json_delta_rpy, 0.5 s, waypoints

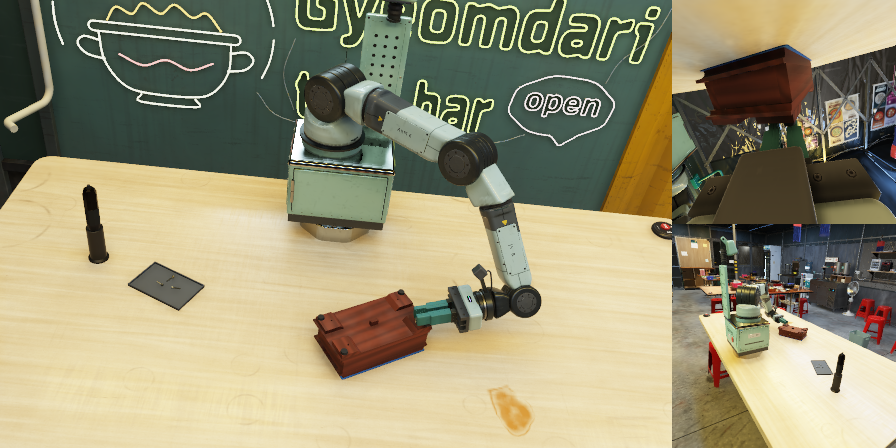R 425 197 852, 21 -97 -16, 98 21 0, 12. Camera 1511 -35 1917, -79 2 -61, -4 99 9

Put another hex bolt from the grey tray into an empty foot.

{"arm": {"position": {"x": -8.5, "y": -30.6, "z": 39.9}, "rotation": {"roll": 4.2, "pitch": 0.7, "yaw": -7.6}, "grip": 0.32}}
